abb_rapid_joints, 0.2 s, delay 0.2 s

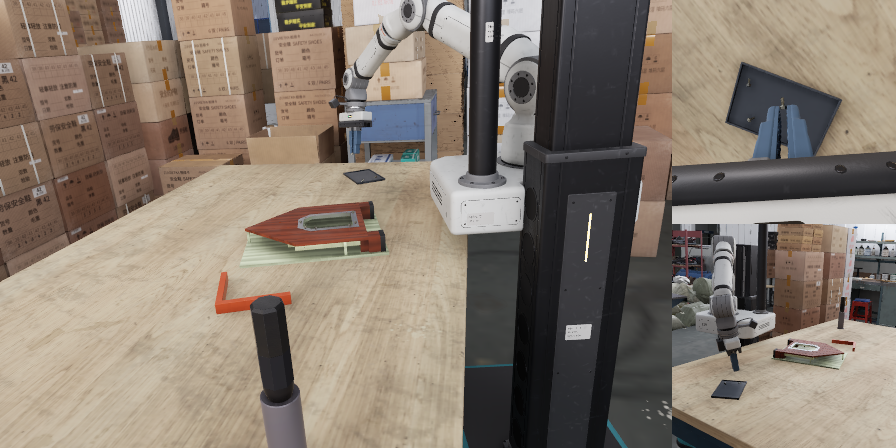R joints -33 59 65 12 64 -106, 591 393 94, -22 8 -97, 73 68 -10, 6. Torso joints 503. Base. Camera -1004 390 427, 94 5 -34, 2 -100 -8
MoveAbsJ [-32.9,58.8,65.3,11.8,64.2,-105.7], vmax, fine, tool0;
g_MoveTo 6.1;
Set_torso [502.6];
Set_base [0.0,0.0,0.0];

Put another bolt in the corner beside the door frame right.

MoveAbsJ [-38.5,57.9,69.1,18.6,70.3,-79.6], vmax, fine, tool0;
g_MoveTo 3.8;
Set_base [-0.1,0.0,0.0];
